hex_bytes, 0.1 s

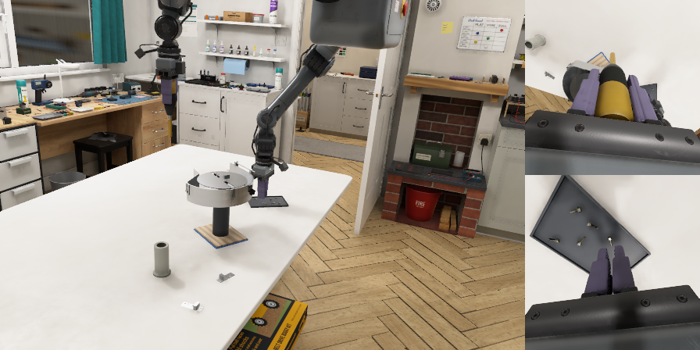R 36 612 1522, 0 100 0, -42 1 -91, 9. L -272 233 1329, 1 100 0, 16 0 99, 36. Base. Camera 652, 2 33 94, 100 -6 0

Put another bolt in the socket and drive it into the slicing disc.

8017FA851800800800E65800800800800800800B55800800800
